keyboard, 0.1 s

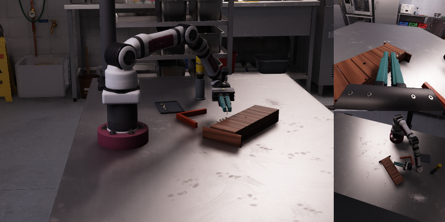R 206 541 1732, 2 15 -99, -100 0 -2, 6. Camera 621, 0 30 95, 100 1 0

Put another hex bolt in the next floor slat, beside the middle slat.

> f2 x6
